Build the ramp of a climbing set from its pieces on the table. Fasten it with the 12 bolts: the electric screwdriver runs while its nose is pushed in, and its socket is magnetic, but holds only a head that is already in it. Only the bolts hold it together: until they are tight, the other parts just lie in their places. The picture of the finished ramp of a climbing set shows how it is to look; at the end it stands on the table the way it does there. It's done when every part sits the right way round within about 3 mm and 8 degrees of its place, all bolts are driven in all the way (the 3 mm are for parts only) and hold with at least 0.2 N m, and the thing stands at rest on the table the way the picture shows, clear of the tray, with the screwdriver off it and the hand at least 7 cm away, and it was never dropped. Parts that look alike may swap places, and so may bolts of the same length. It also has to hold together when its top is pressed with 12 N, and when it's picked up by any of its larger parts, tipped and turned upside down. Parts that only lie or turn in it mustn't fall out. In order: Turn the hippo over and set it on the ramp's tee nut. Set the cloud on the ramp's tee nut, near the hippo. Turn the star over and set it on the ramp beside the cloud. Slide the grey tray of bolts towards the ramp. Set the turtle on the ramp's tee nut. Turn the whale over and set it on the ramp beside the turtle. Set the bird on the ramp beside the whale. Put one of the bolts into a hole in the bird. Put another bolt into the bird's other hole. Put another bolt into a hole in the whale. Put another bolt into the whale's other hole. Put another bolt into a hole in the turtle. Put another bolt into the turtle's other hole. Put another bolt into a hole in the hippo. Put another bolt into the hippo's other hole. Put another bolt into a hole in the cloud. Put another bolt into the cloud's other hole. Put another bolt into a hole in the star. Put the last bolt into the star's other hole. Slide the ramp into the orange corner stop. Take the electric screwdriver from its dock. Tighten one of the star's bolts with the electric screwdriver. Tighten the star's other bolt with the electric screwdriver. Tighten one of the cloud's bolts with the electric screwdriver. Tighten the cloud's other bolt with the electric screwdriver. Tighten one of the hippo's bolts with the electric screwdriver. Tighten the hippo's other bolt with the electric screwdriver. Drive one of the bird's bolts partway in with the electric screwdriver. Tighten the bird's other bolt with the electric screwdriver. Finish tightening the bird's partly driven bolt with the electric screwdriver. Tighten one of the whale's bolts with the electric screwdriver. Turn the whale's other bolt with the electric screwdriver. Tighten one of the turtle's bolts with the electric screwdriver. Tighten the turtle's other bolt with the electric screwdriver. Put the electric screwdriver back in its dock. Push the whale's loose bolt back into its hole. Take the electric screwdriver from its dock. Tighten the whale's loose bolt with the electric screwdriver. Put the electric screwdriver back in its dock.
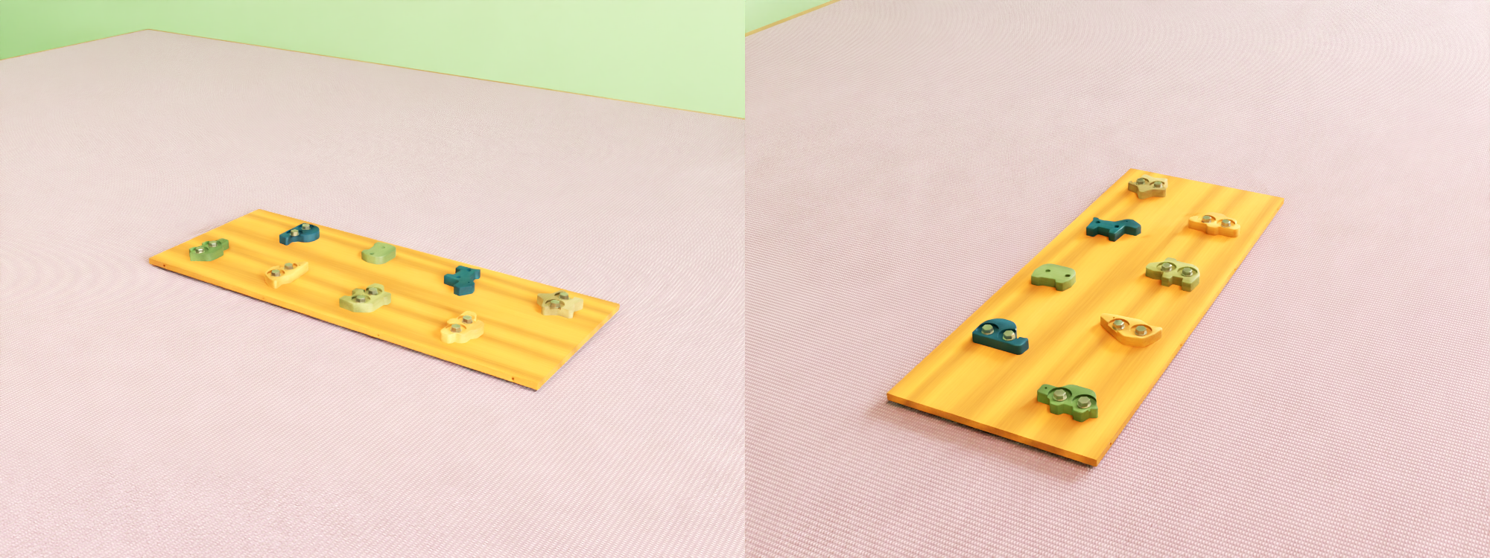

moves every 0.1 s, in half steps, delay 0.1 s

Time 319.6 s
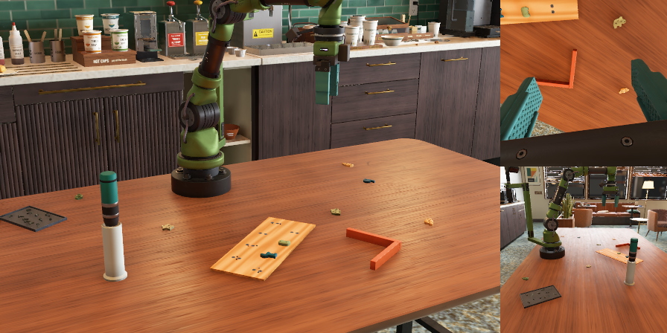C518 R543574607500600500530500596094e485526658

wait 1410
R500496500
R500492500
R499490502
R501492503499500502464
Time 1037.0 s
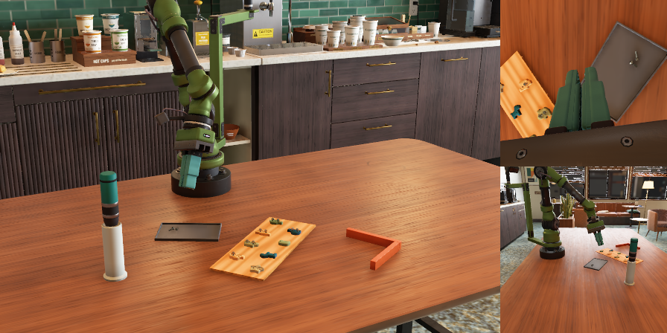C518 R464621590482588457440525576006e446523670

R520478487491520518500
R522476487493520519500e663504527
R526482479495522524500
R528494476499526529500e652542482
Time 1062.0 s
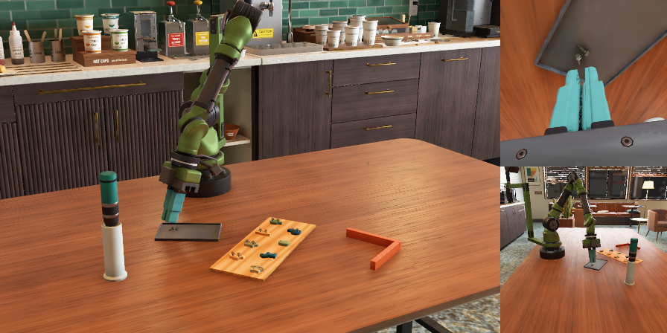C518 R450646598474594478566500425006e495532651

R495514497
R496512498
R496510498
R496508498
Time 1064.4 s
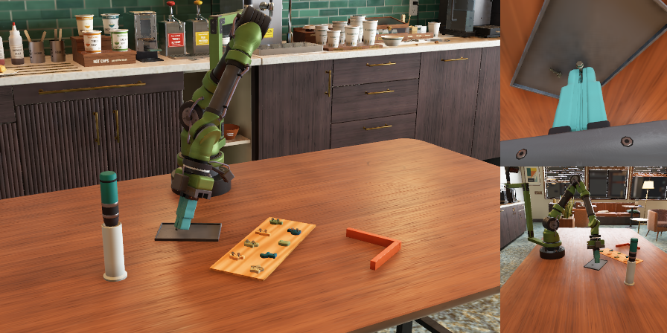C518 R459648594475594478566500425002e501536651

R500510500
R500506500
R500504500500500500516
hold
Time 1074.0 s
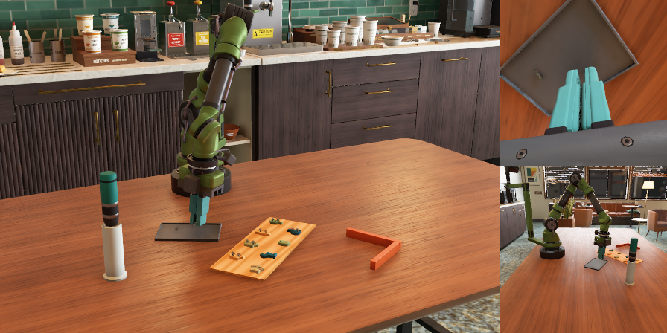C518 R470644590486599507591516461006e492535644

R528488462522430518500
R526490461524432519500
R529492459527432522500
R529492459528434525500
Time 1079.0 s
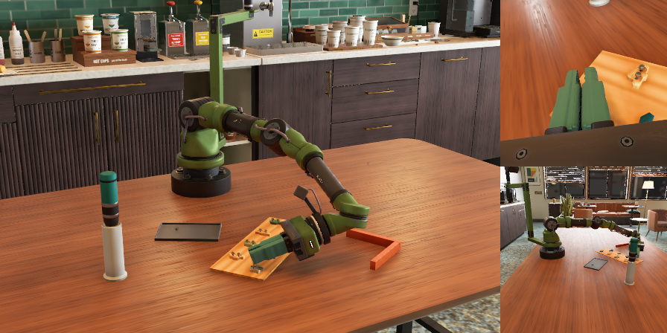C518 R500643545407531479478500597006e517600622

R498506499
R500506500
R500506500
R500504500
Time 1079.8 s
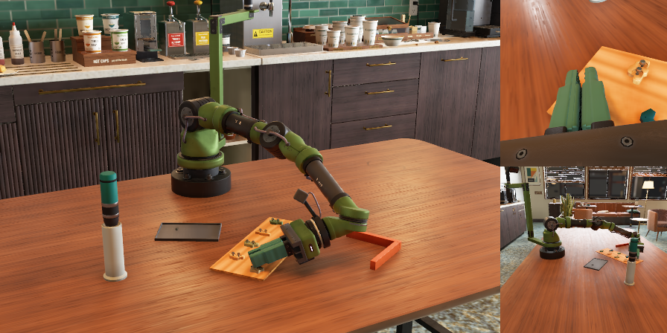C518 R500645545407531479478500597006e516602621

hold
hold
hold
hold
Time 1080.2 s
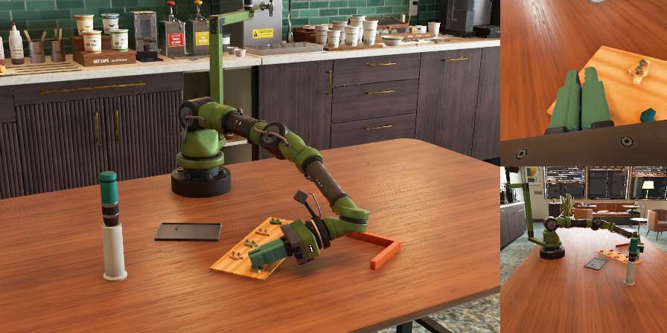C518 R500646545407531479478500597006e516602621

hold
hold
R500502500
hold
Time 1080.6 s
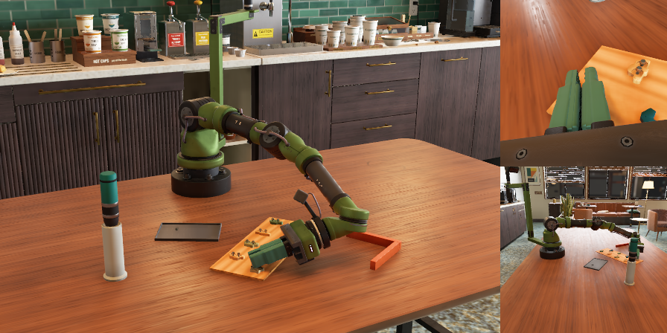C518 R500646545407531479478500597006e516602621

hold
hold
hold
hold
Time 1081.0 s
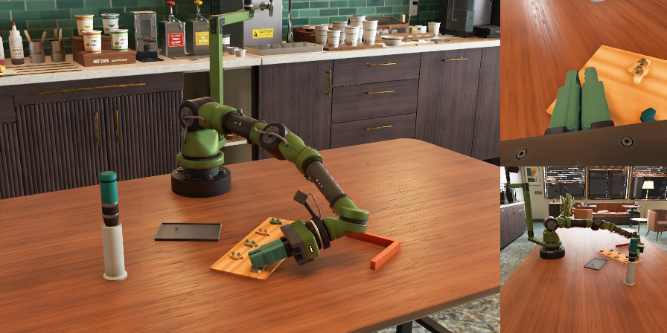C518 R500646545407531479478500597006e516602621

hold
hold
hold
hold
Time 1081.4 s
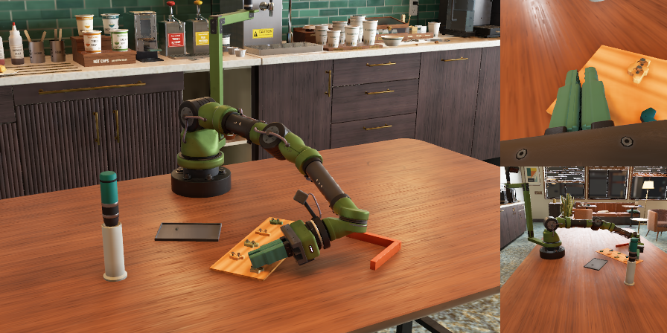C518 R500646545407531479478500597006e516602621

hold
hold
hold
R500500500500500500516
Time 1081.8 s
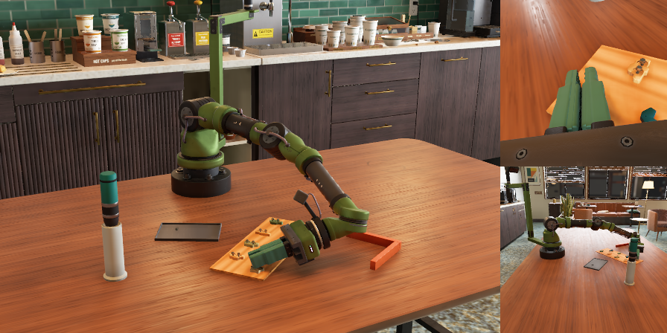C518 R500646545407531479478500597006e516602621

hold
hold
hold
hold
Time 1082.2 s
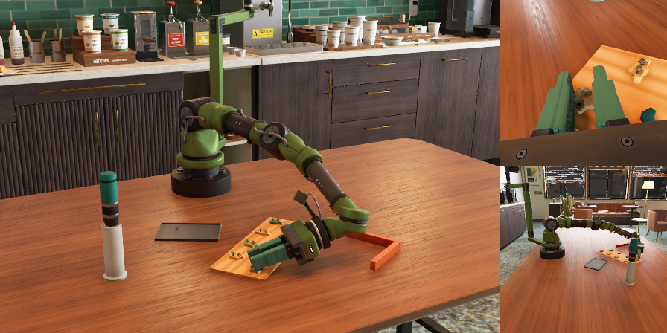C518 R500646545407531479478500597022e516602621

hold
hold
hold
hold
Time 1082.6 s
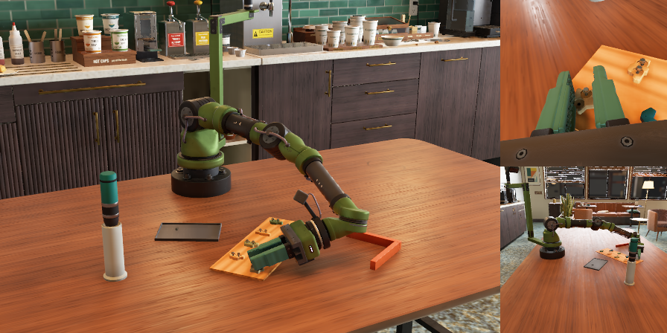C518 R500646545407531479478500597022e516602621

hold
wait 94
R500494500
R500488500
R498478504497498501500e515478514
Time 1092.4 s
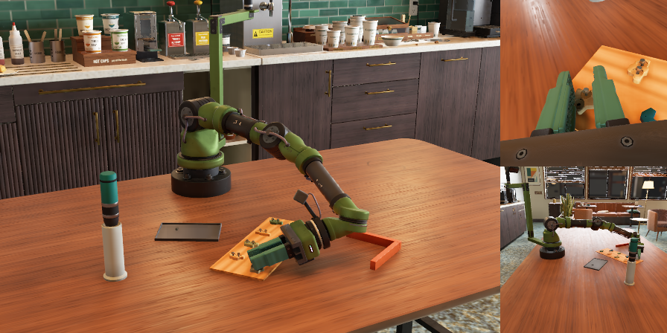C518 R500645545407531479478500597022e517601621

R495468506496498503503
R491454513494494504500
R488440519492490507500
R484428528491486509496
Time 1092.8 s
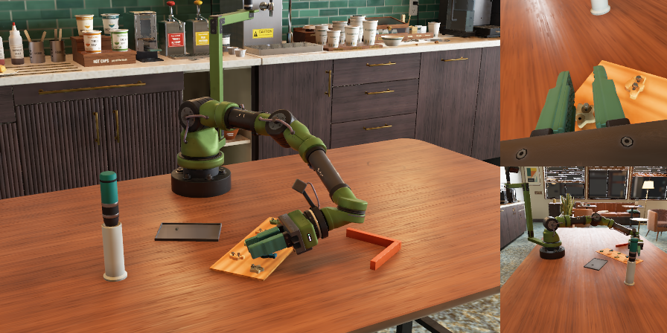C518 R498638546407528476475503597025e521593626

R476420535490480511500
R473418540493474510500
R471420541496468509506
R468422542504462506500
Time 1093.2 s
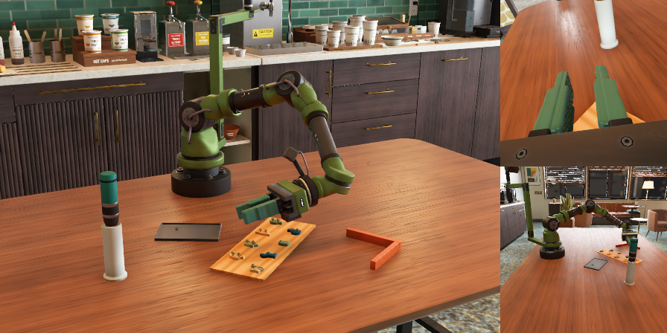C518 R493619555412519457457507590021e526565647

R463428547512458504500
R461438552518454500500
R459452556523454498500
R458472553528458494500
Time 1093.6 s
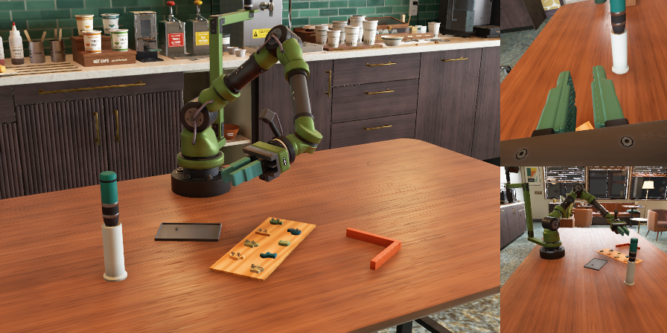C518 R486604565431524431429499571021e511538667

R458486548531464491500
R460502545533472487500
R463516542534478486500
R464522540534480486500
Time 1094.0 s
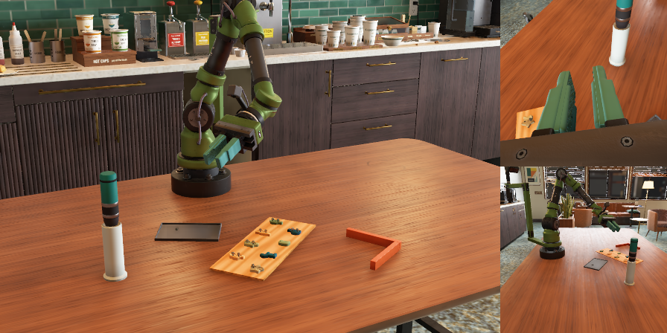C518 R477602576453546424413492549021e478522673

R458536544540484482500
R452552547551486478500
R451566545557486475500e365526489
R455576540558490473500e394532476
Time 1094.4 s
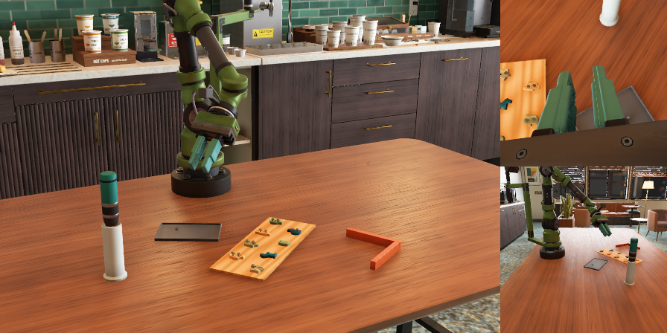C518 R468612586472575440406492534021e442524670

R458584535557492475500
R460586531558492478500
R465582525555490480500
R470578521546492483500
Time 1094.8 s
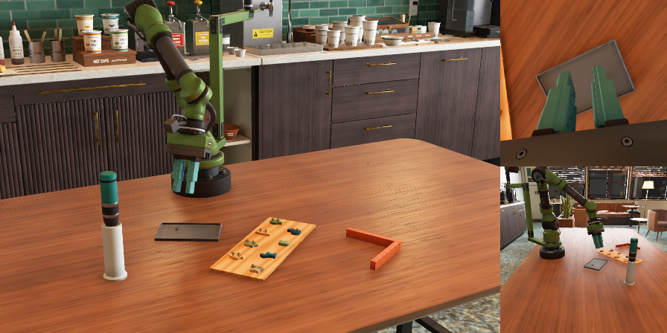C518 R460628593489596472404497526021e428531662

R476566517537494489500
R483548512526496493500
R491530504513496496500
R497514501
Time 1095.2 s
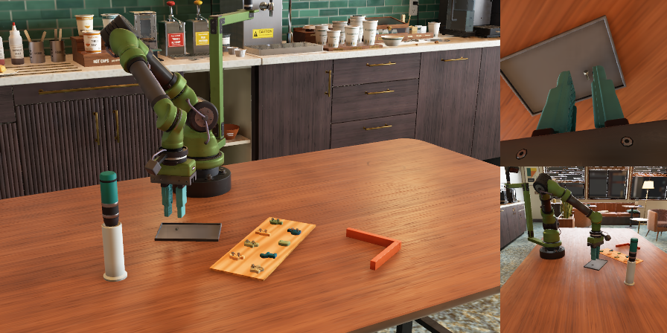C518 R455643597501600502402500521021e416544649

R500504500
hold
R498500499
hold
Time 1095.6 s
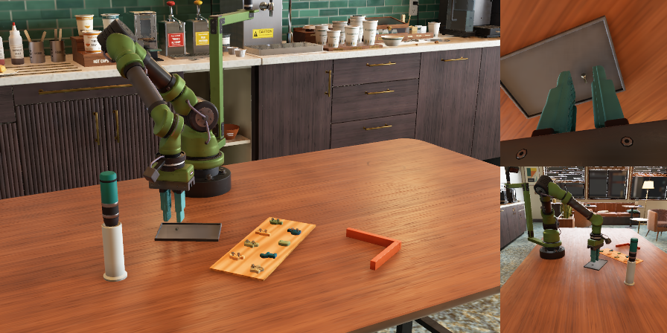C518 R454644597501600503402500520021e416544648

R500500500
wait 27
R500500500502500501490
R500504500
R502512501500496500500
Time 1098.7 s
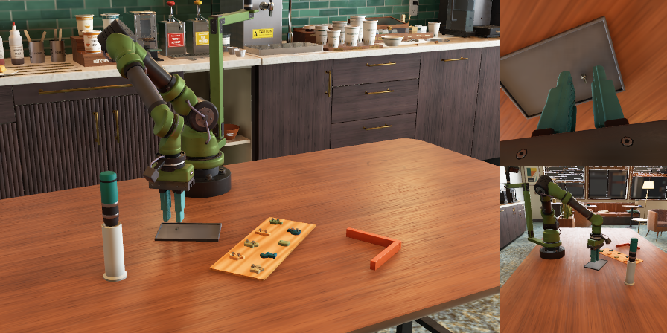C518 R454644597500600503402500520021e416544648

R504518502500492500500
R503518504500492500500
R501516503500494500500
R502514501500496500500
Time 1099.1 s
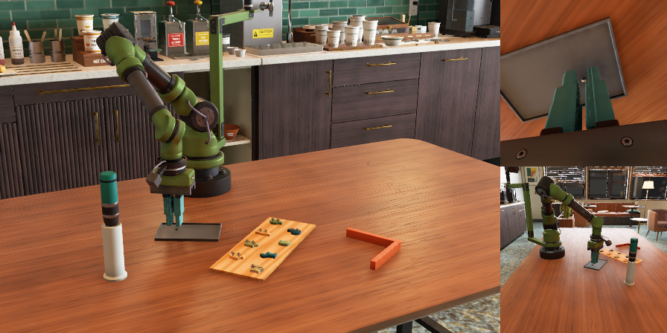C518 R455648597500600503401500515011e416546646

R502514501500496500500
R500512500
R500510500
R500510500
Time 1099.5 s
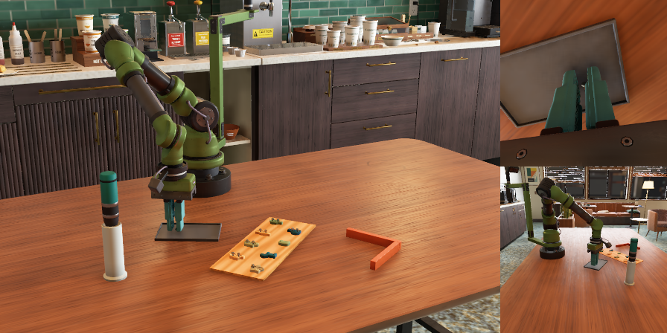C518 R455651597500600504401500513011e415547644

R500508500
R500504500
R500502500
R500502500500500500489
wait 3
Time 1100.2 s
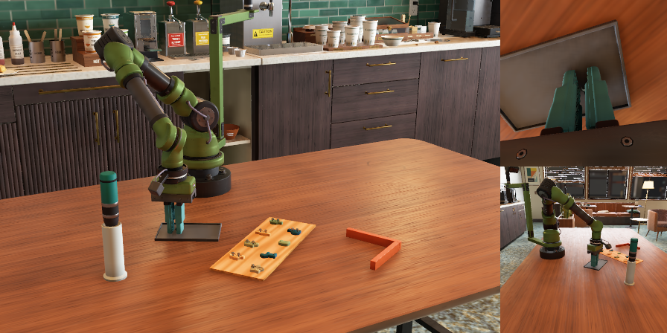C518 R455652597500600503401500513011e415548644

hold
hold
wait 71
R500498500
R500488500500502500500
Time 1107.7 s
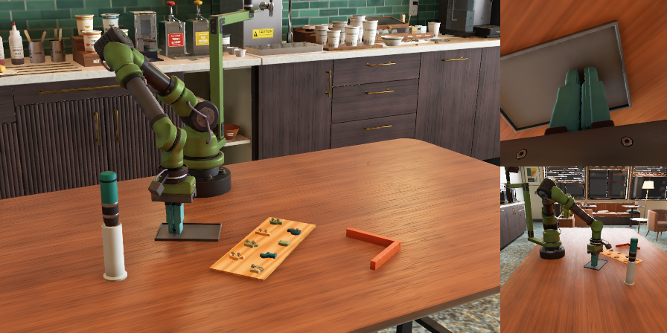C518 R455652597500600503401500513006e415548643

R505474498493504501500
R511458496485508499500
R518438495475516501500e517456555
R527424491465524503500
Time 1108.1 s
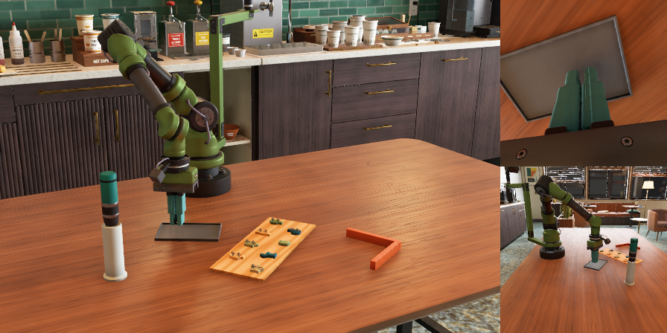C518 R458642597500600492402501520006e418541652

R536418487457530505500
R545416482452532507500
R551416474449532513500
R555420467450530520500
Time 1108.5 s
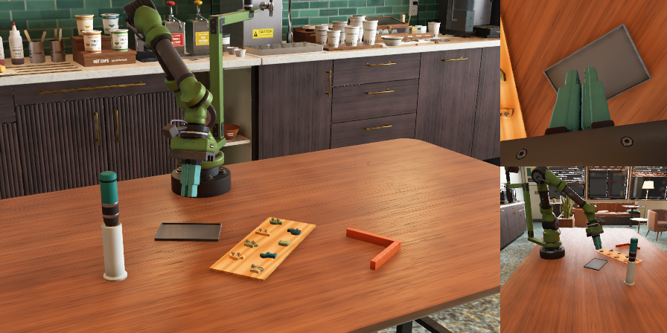C518 R467624592487590459409506541006e437526667

R554430460452526525500
R550440453455522527500
R542460456466518523500
R535480461476516522500e667522518
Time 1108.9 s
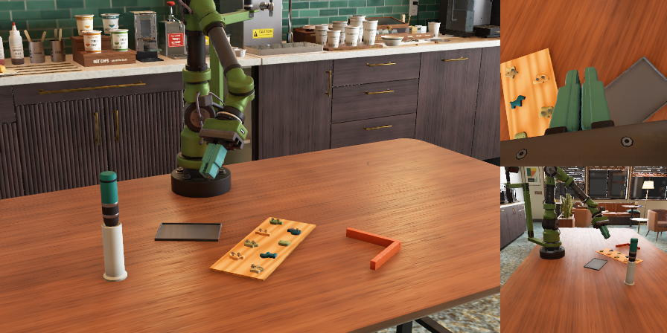C518 R477611583462569438416504555006e474521673

R529490463481516520500e634534500
R532500458482522522500e622548476
R539512448481532524500
R543526441483540525500
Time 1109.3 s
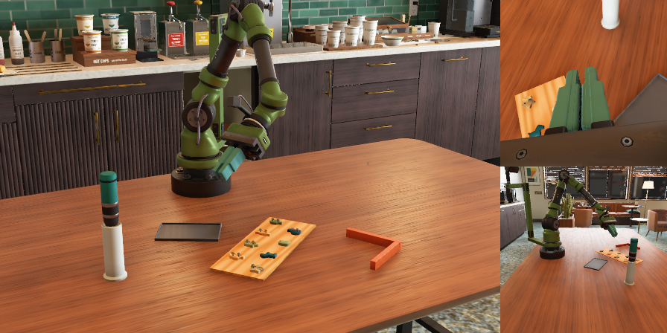C518 R484611575444554437425499566006e496528671

R546540440485544521500
R543550441488542514500
R539556439490538511500
R537560438491532509500
